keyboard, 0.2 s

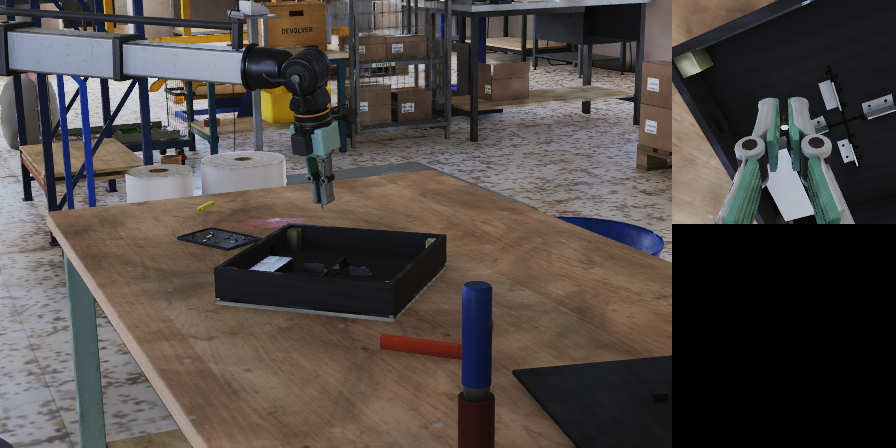R -33 442 1951, 10 98 15, 77 2 -64, 6. Base. Camera 583, -1 25 97, 100 2 0

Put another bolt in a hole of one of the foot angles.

> d23 f5 s26 k5 q4 j4 x6
